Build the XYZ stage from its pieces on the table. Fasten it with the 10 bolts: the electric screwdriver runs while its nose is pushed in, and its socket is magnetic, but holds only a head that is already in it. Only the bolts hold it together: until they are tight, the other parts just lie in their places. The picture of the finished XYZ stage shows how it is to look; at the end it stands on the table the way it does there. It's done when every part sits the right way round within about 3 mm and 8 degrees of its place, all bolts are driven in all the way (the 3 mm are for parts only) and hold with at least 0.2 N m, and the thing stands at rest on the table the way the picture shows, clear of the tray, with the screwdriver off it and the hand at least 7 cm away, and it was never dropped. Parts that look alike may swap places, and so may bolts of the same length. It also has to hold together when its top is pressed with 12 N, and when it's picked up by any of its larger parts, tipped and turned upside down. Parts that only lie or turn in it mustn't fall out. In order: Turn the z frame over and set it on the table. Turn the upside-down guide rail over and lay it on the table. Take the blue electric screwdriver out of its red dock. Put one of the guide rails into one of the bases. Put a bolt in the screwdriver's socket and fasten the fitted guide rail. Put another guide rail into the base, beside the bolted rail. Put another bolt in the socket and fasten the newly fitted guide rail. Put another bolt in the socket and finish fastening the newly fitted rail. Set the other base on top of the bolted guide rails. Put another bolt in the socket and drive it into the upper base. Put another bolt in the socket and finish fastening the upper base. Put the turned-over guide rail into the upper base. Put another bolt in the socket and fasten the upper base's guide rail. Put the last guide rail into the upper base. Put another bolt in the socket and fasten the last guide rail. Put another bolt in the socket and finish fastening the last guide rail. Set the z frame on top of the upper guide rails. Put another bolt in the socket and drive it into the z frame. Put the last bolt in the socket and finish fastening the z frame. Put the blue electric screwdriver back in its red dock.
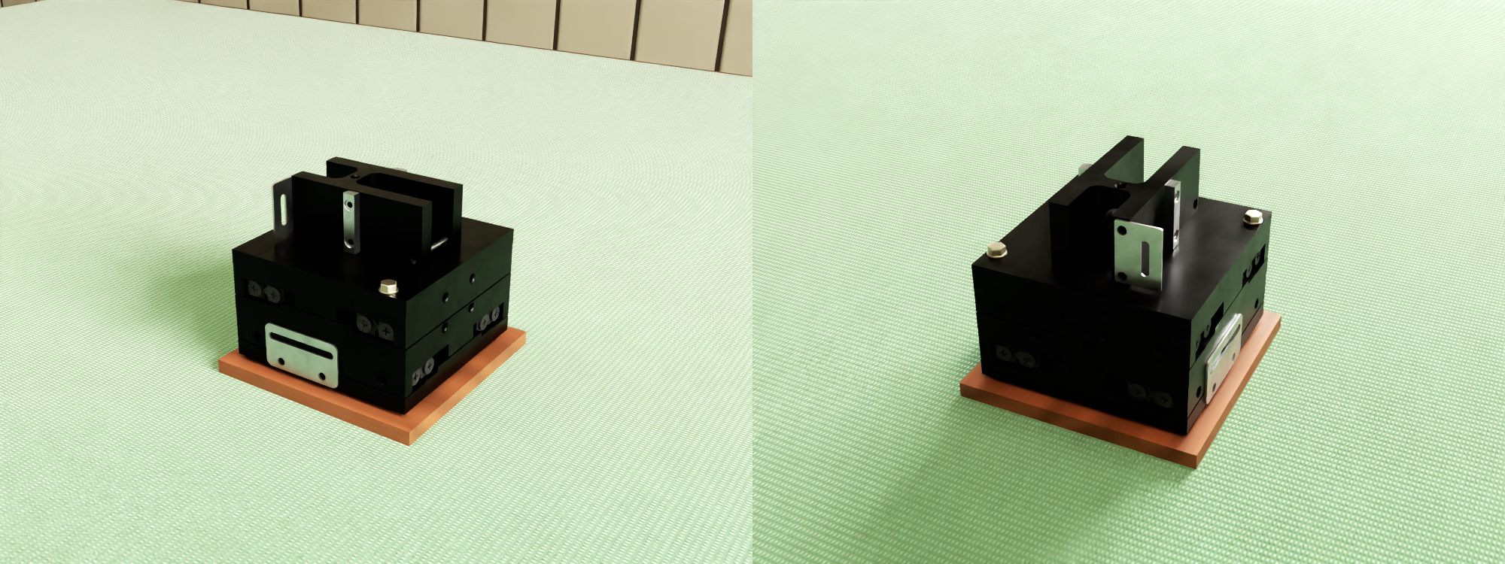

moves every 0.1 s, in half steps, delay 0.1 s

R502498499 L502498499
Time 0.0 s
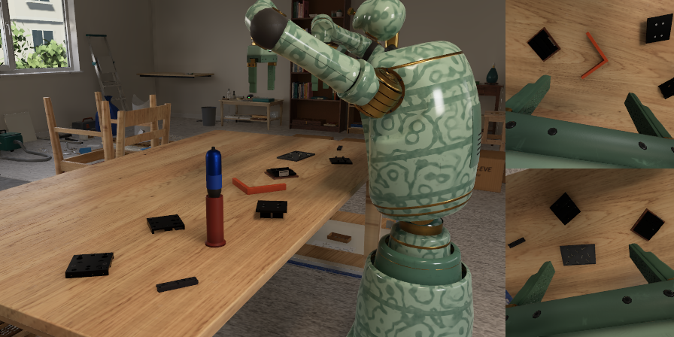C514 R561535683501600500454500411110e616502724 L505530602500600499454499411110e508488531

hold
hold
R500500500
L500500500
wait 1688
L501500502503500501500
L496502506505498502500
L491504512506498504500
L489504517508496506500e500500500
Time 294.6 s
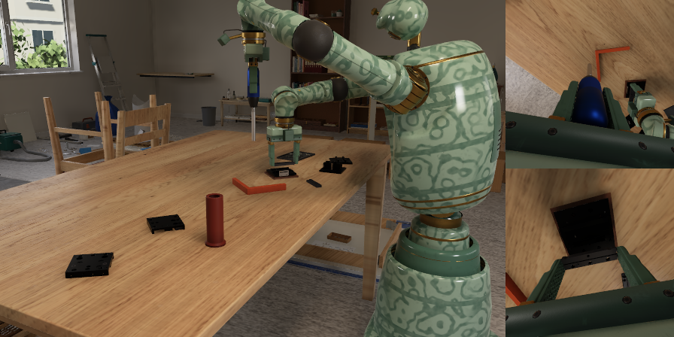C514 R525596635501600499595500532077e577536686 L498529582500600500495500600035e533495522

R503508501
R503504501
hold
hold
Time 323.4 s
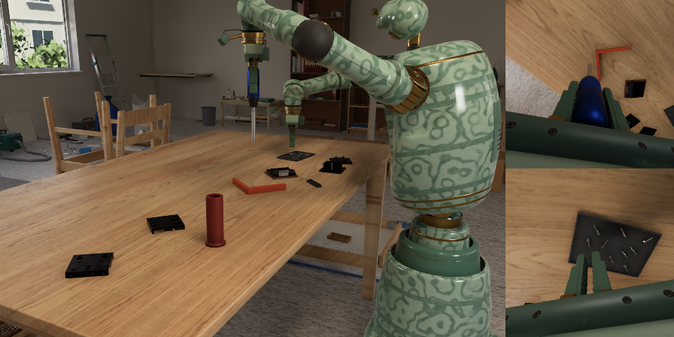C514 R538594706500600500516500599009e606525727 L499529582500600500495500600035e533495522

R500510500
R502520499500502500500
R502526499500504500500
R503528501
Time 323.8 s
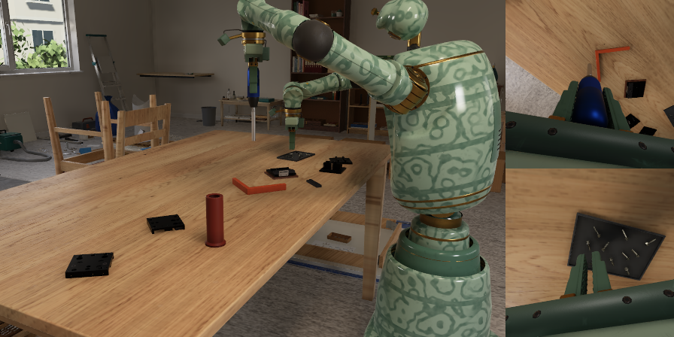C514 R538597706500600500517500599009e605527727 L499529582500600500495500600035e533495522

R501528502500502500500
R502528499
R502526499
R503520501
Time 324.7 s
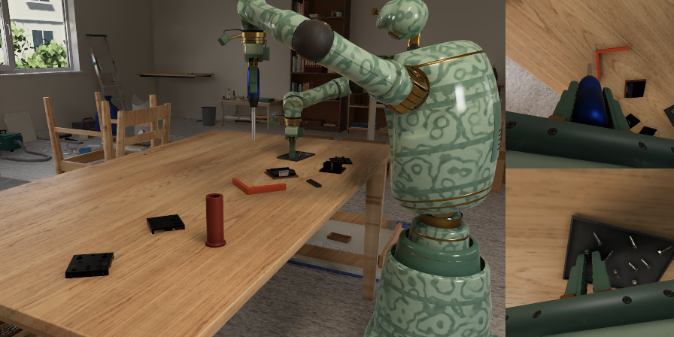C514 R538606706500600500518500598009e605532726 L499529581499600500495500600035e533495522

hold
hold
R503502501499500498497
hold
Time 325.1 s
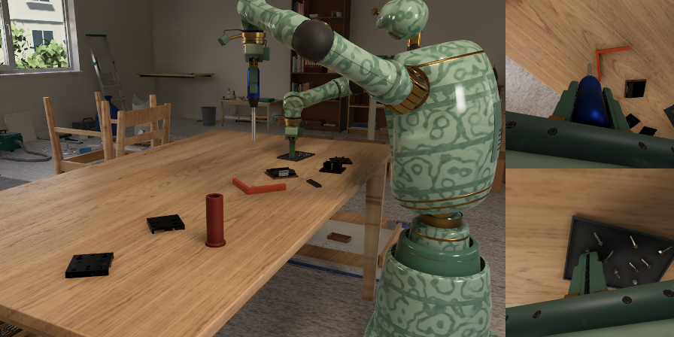C514 R538606706500600500518500598003e605532726 L499529581499600500495500600035e533495522

hold
R502504499500500500505
hold
hold
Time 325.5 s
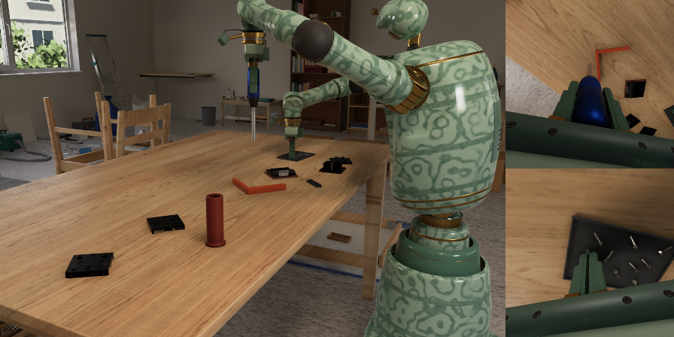C514 R538605706500600500518500598002e605532726 L499529581499600500495500600035e533495522

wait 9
R503502501 L502498506
R503498501 L505500513503500497500
R503488501 L508504529506500492500
R500476500 L514508546509500488500
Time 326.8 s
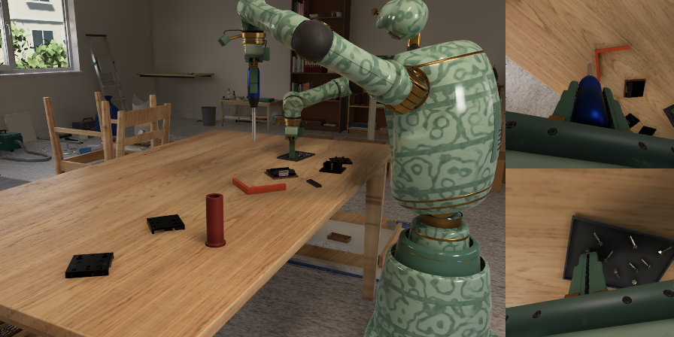C514 R538605706501600500518500598002e605532726 L499529583500600500495500600035e533495522

R499462492498496505500 L519512565512500485500
R500454481494490508500 L522518579513500483500
R501452461489482517500 L523520589515500482500
R500452441483472525500 L523522596518500479500
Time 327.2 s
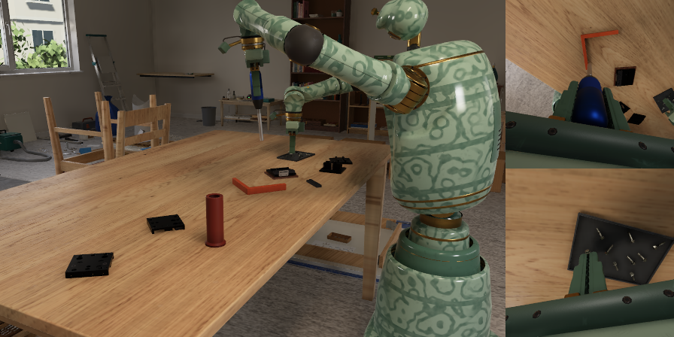C514 R538599704498600498515502599002e607529728 L502532595511599508495493600035e528497529

R500452422480462534500 L523522596518500479500
R499454413480456541500 L522522594518500479500
R499456407481454547500 L520522593518498479500
R499456407482456551500 L517522590518498479500
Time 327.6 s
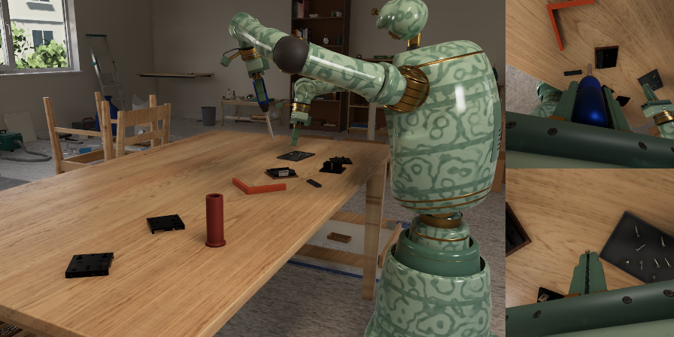C514 R538589689477596483488514598002e614529732 L506537615526595519494482598034e522503542

R497454408485458554500 L516520581517500481500
R497454408490460555500 L516516569514500485500
R496462410493466551500 L513510550511500488500
R493474420494472544500 L509506533
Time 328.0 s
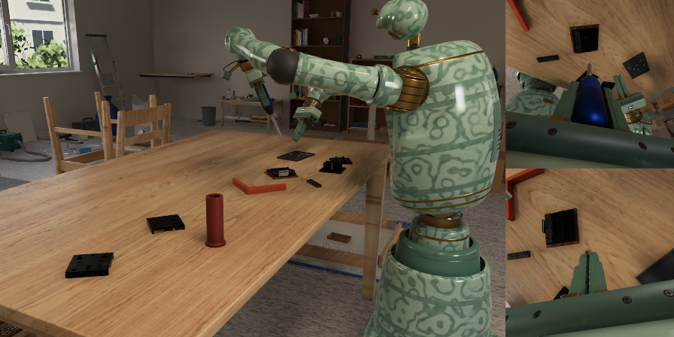C514 R537580671453580464454512588002e620535735 L510542632538588529490473596034e519510553

R486490435497480533500 L506502517505498496500
R478508450497488522500
R476518462498494511500
R476520474
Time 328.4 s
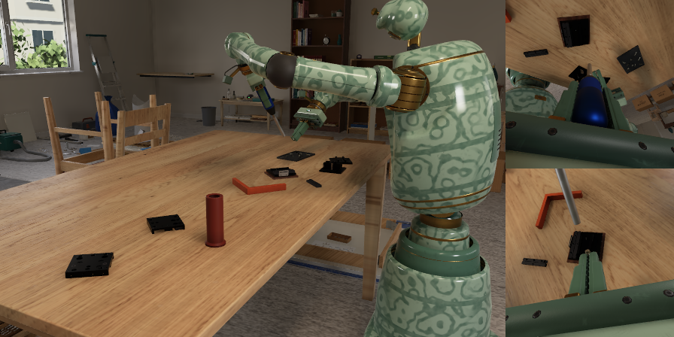C514 R534578657441566454439501579002e618542733 L511543637541585532488470595034e519512556

R482516485501500502500
R488512489
R495506493
R499502496
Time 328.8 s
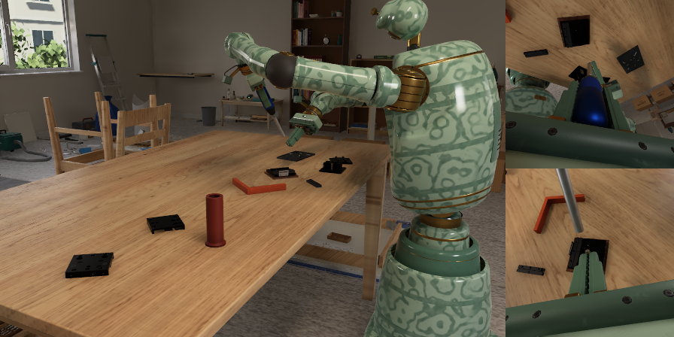C514 R530581653440565453438500579002e614545730 L511543637541585532488470595034e519512556

hold
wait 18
R501498497
R499494496
R495486493
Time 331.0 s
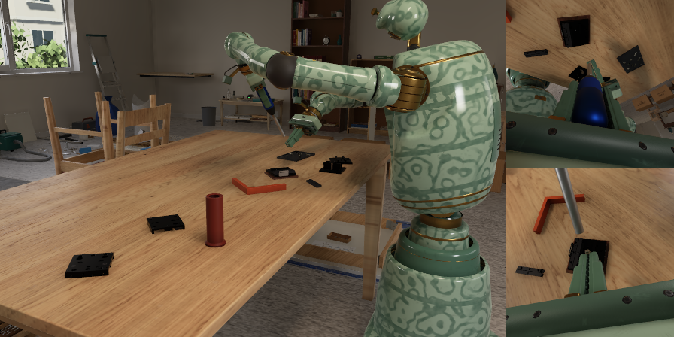C514 R530582652440565453438500579002e614546729 L511543637541585532488470595034e519512556

R495480491
R494478489
R492478490
R490480491
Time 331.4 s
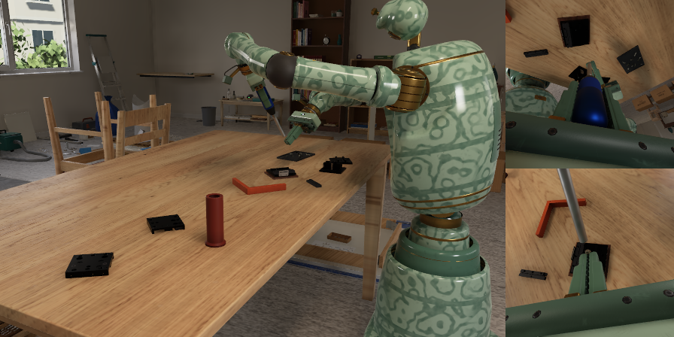C514 R528579651440565453438500579002e612544729 L511543637541585532488470595034e519512556

R492482494
R494486496
R494486496
R495486493
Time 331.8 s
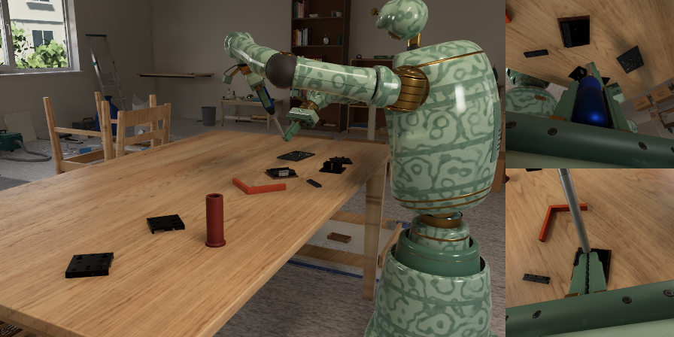C514 R527576649440565453438500579002e609542728 L510543637541585533488469595034e519512556

R496486495
L505502502
hold
R501494497
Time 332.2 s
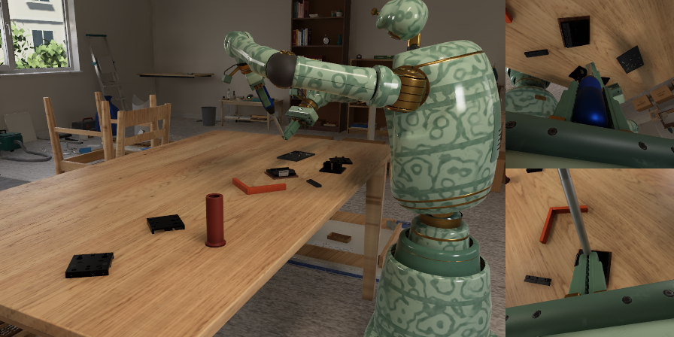C514 R526574649440565453439500579002e608542727 L510543637541585532488470595034e519512556

R502498499
R503500501
R503502503
R504502501
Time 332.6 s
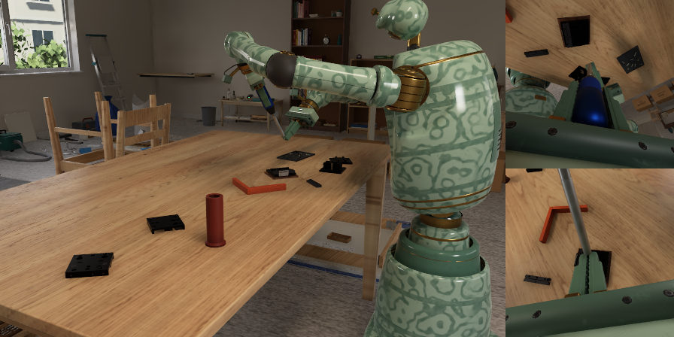C514 R526575649440565453438500579002e609542727 L511543637541585532488470595034e519512556

hold
R502500499
hold
hold
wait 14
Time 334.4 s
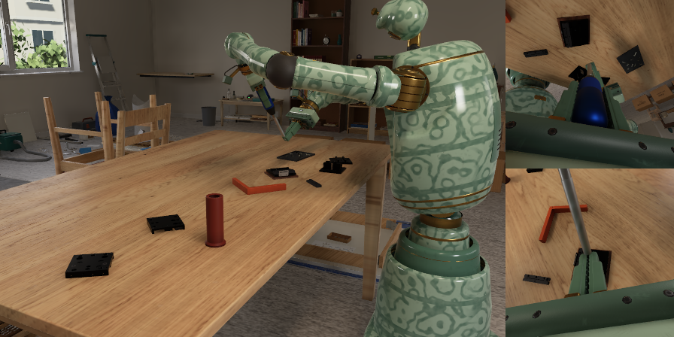C514 R527575649440565453438500579002e609543728 L511543637541585532488470595034e519512556

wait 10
R502500499500500500514
R502500499500500500510
hold
hold
hold
R503498501
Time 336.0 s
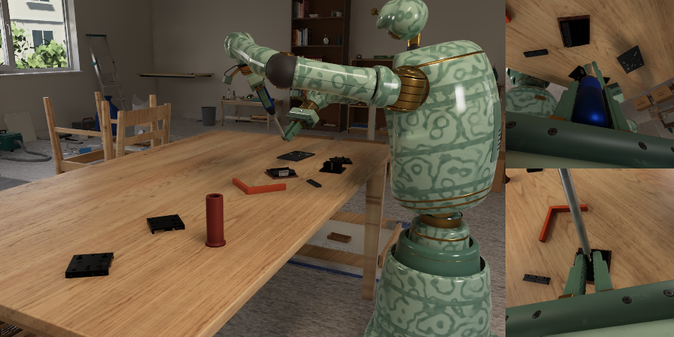C514 R527576649440565453438500579012e610543728 L511543637541585532488470595034e519512556

R505494502
R511490507
R516484509
R517484513500498500500
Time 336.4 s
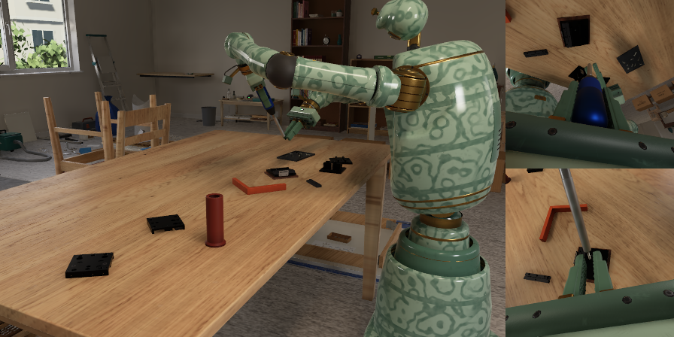C514 R528575650440565453438500579012e610542728 L511543637541585532488470595034e519512556

R517490517500494500500
R513504519498488501500 L504498501498500501500
R507516519498482501500 L509500501495500504500
R498532520497476503500 L515504501491500512500
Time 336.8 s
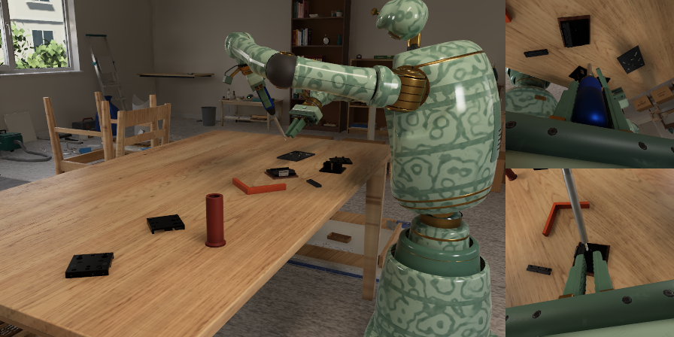C514 R531574654443564449434501575012e615541731 L511544637541586532489470595034e519512556

R494542519495474504500 L521510499487500517500
R493542517495474504500e505518496 L525516500485500522500
R492536513496478506500 L530518502481502526500
R494526508496484506500 L532518501478502529500
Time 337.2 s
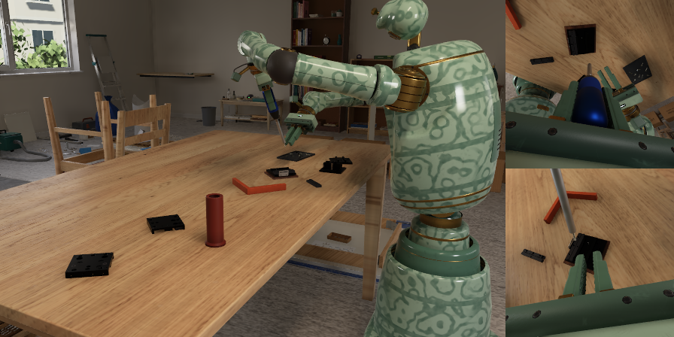C514 R529582658452561437421501562012e617544731 L515547638528593523492479597034e519510557

R498518505497488503500 L534520501478500529500
R499508504 L532518501480500526500
L530518502481500524500
R500500500 L524518502484500521500
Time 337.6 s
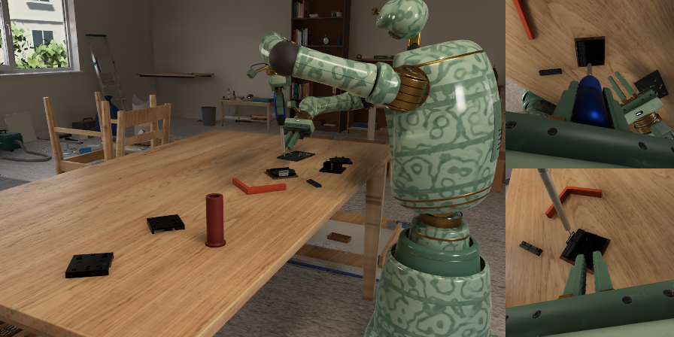C514 R528586659455559433417501556012e617548730 L522551638509599508495493600034e521505561

L518524502488500515500
L511524500494500508500
L504522499
L503516497
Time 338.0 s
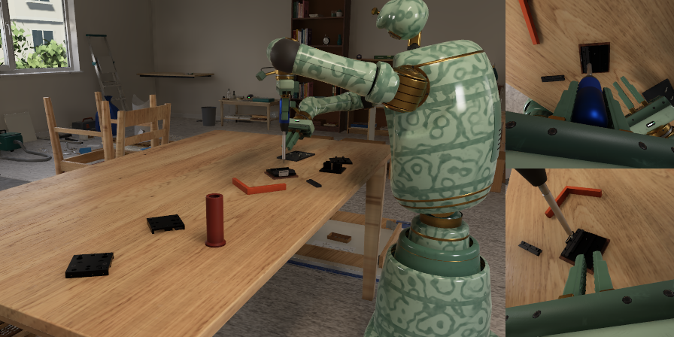C514 R528586659455559433417501556012e617548730 L525557639499600501496499600034e522503566

L501512497
hold
hold
hold
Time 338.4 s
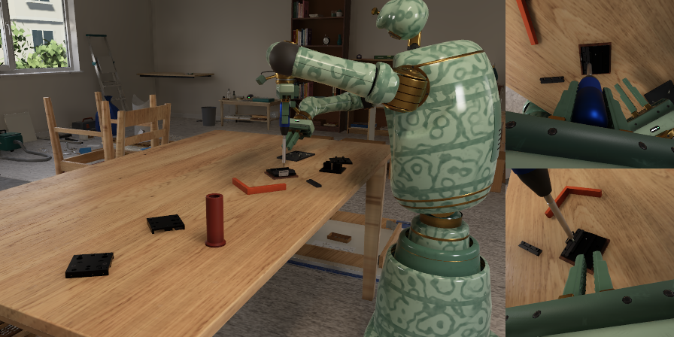C514 R528586659455559433417501556012e617548730 L525559638499600501496499600034e521505566

R502498499
L502498499498500501500
hold
hold
hold
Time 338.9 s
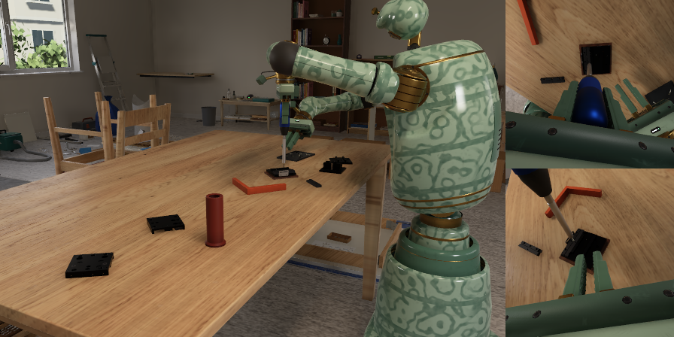C514 R528586659455559433417501556012e617548730 L525559638499600500496500600034e521505566

hold
hold
hold
hold
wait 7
